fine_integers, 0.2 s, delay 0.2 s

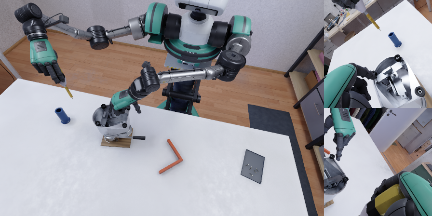R 522 -468 368, 12 8 -99, 77 62 14, 26, tips 15 24 124, 23 65 125, 6 65 125, -10 43 56, -22 42 51. L 542 -213 267, 0 0 -100, -22 98 0, 71, tips 15 12 123, 15 -105 124, 6 -44 74, -10 -41 66, -21 -38 59. Base. Camera 925 -1 851, -60 -9 -80, -22 97 5
52213,-46807,36834,13276,27605,1845,2634,1492,2355,12422,2349,6522,12548,611,6456,12545,-973,4344,5556,-2159,4179,5055,54154,-21287,26709,-3436,31200,-50,7146,1473,1196,12287,1528,-10536,12352,617,-4364,7406,-961,-4061,6624,-2106,-3846,5919,0,0,0

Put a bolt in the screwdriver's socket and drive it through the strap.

52884,-44860,37087,13270,27596,1839,1149,1713,5156,11427,2101,4916,12028,583,5355,12044,-983,4366,5546,-2131,4179,5049,54201,-19392,26217,-4946,30961,-156,4586,1483,-455,12257,1529,-8650,11939,619,-4364,7396,-961,-4061,6638,-2064,-3864,5852,0,-3,-1
